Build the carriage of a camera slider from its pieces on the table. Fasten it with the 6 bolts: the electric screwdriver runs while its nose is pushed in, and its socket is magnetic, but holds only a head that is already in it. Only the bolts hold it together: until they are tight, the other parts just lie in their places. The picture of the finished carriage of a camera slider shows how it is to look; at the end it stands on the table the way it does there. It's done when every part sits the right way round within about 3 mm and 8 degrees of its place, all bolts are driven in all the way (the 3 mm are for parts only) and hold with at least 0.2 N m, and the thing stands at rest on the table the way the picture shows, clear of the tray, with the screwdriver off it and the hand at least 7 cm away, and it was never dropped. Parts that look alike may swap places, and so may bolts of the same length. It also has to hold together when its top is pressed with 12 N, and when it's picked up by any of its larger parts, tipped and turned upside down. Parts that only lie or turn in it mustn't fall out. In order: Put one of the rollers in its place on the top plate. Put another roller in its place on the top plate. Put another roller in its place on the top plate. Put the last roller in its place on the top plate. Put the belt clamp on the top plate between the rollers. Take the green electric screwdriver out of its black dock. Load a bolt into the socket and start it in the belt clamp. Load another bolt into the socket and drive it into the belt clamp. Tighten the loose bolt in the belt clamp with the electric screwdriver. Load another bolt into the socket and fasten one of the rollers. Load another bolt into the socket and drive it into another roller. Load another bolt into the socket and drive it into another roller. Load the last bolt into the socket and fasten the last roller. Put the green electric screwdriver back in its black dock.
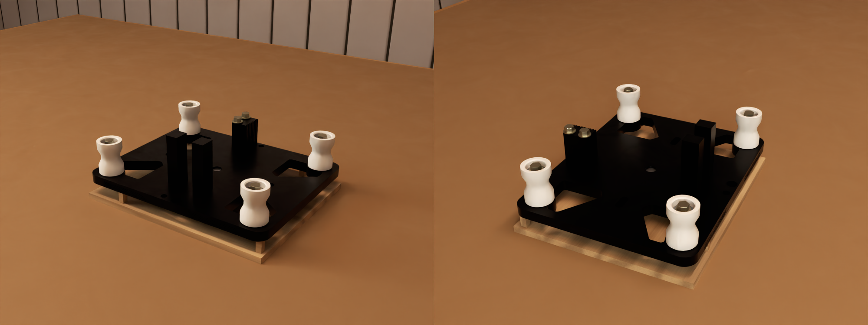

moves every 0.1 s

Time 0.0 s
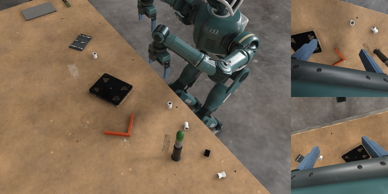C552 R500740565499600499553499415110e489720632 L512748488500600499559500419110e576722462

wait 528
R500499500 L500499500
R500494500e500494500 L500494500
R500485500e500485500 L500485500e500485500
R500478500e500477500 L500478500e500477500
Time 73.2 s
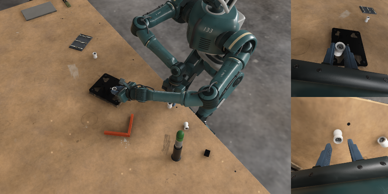C552 R530803479485596476582498443042e489727545 L454784486433549556562496578023e564741440

L500530500
L500525500
L500521500
L500516500
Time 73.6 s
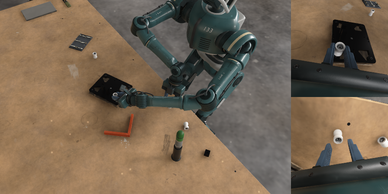C552 R530803479485596476582498443042e489727545 L454796486433550555562496578023e564749442

L500512499
L500508499
L500505500
hold
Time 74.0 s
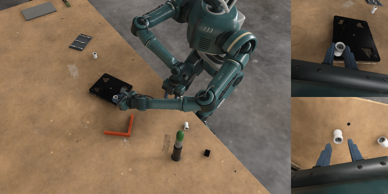C552 R530803479485596476582498443042e489727545 L454799485433550555562496578023e564751443

hold
hold
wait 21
L500502500502500500500
L500503500
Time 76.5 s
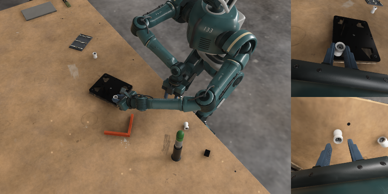C552 R530803479485596476582498443042e489727545 L454800486433549556562496578023e564752443

L500504500
L500502499
L500503499
L500503499
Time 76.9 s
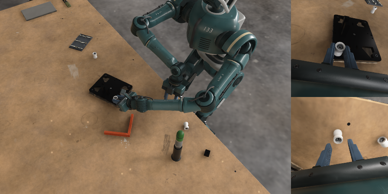C552 R530803479485596476582498443042e489727545 L454801485433549556562495578023e564753444

L500502500501500500500
hold
L500501500500500500500
hold
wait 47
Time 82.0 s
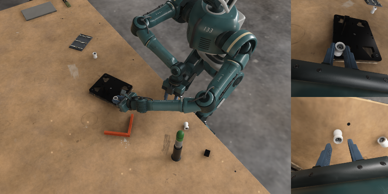C552 R530803479485596476582498443042e489727545 L454801485433548556562495578023e564754444

L500501501500500500515
L500501501500500500513
hold
hold
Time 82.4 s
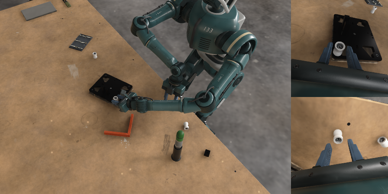C552 R530803479485596476582498443042e489727545 L454802485433548556562495578036e564754444

L500498499
L500495499
R500501500 L500490500
R500503500 L500484500
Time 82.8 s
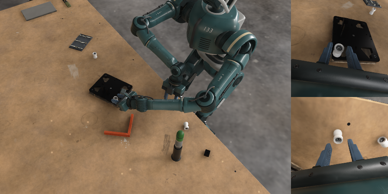C552 R530803479485596476582498443042e489727545 L454799485433548556562495578036e564753443

R500507500 L500477499
R500511500 L500471500
R501513500 L501468500
R501514501 L505468499
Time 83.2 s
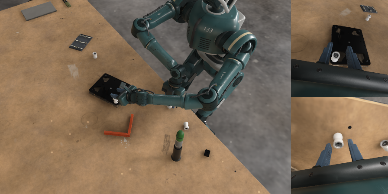C552 R530808479485596476582498443042e489729544 L455786485433548556562495578036e565745440

R500512501 L511472496
R499509500 L519477494
R500505500500500500473 L528483491e525480482
L536488489
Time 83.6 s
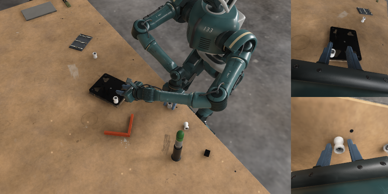C552 R530811480485596476582499443036e490732544 L464777482433548556562495578036e572736434

L542492487
L546496485
L547497483
L548497483
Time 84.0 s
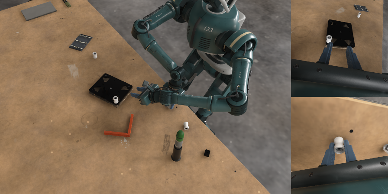C552 R530811480485596476582499443024e490731544 L484775476432548556562495579036e591733426

R500498500 L548497484
R499495499 L548496484
R499489499 L546496482
R500482500 L544496479
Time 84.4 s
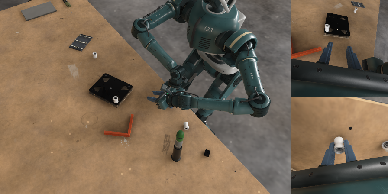C552 R530808479485596476582498443024e490730544 L504773468433548556562495579036e612732423

R500476501 L540496474
R499471501 L537496469
R498468500 L533495465
R497467501 L531495462
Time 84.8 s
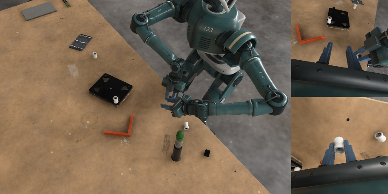C552 R529795480485596475582498443024e488723546 L519771455433548556562495578036e630733426

R492470502501501500500 L529495461
R484476504501502500500 L528496461
R474483506500503500500 L527497463
R464489509500504500500 L524500467
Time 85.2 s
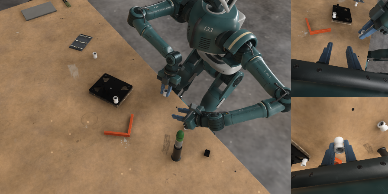C552 R521785482484596476580499440024e485717551 L532770438433548556562495578036e640731429

R457494511500505500500 L520505474
R452498511500506500500 L514510481
R450500512501506500500 L509513488
R449500512501506500500 L504514494
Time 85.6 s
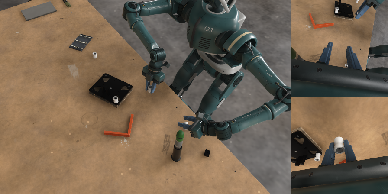C552 R500784487482596479575499433024e478717563 L537774431433549556562495578036e642732430

R449499512500506501500 L501512498
R449500512500506501500 L500509500
R448501513500506500500 L500505500
R448501514500506500500
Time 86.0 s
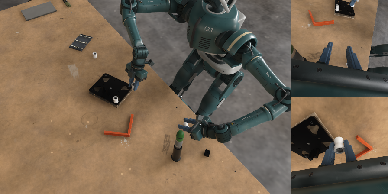C552 R478785492480596480568499427024e474718573 L537777431433549556562495578036e642732430

R449500514500506500500
R450500512500507501500
R450500510500507501500
R450500510500506501500
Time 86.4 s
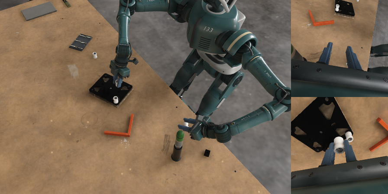C552 R457785497478596482561499421024e472720580 L537777431433549556562495578036e642732430

R450499510500506500500
R450499510500506500500
R451499510500506501500
R452500511500505501500
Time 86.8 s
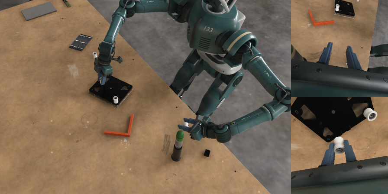C552 R435784501477596484554499416024e471723580 L537777431433549556562495578036e642732430

R458502510500505501500
R466506508499504501500
R476510505499503501500
R486514503
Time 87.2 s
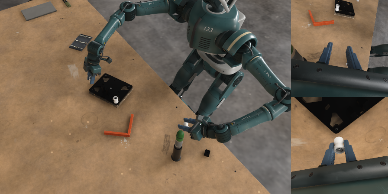C552 R422788504476596485550499413024e472726577 L537777431433549556562495578036e642732430

R493517502
R497520501
R499520500
R500519499
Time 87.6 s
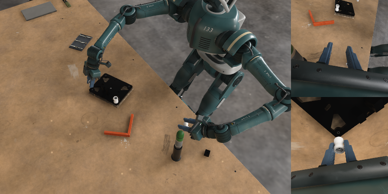C552 R421796505475596485549499413024e472731575 L537777431433549556562495578036e642732430

R500517500
R500515500
R500511500
R500507500
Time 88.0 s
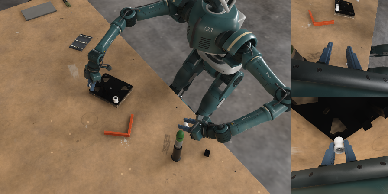C552 R421802504475596485550499413024e473734574 L537777431433549556562495578036e642732430

hold
R500501500
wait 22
R500501500
R500502499
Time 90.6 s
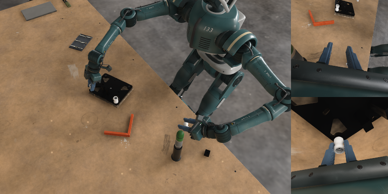C552 R421802505475596485549499413024e473735574 L537777431433549556562495578036e642732430

R500503499
R500503499
R500503500
R500503500
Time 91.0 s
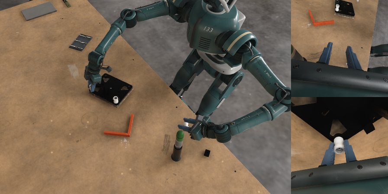C552 R421804504475596485549499413024e473735573 L537777431433549556562495578036e642732430

hold
hold
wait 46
R500501500500500500514
R500501500500500500513 L500501501498500500500
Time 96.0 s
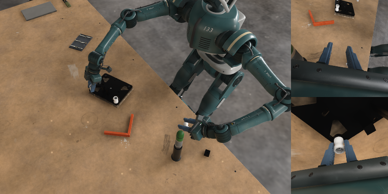C552 R421804504475596485549499413030e473736573 L537777431433549556562495578036e642732430

L501503503495501499506
L502506505490502498500
L503510507484503496500
R500497500 L505513510479505494500
